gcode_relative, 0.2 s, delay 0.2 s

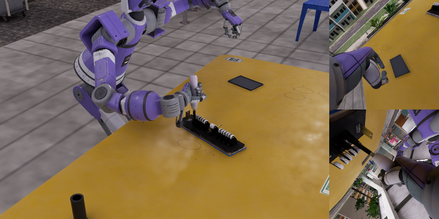R 586 -176 162, 64 77 -2, -77 64 -4, 0, tips 35 65 102, 21 40 65, 6 39 65, -10 37 59. L 446 334 203, 0 0 -100, -99 17 0, 2, tips 17 -35 106, 18 -59 107, 7 -44 74, -10 -40 66. Base. Camera 1275 -1522 905, -49 73 -48, 84 54 -3

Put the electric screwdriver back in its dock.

T1 M100 (middle) 1.3 -0.1 0.9
T2 G91 G1 X0.0 Y0.0 Z0.0 A0.0 B0.0 C0.0 S1.2
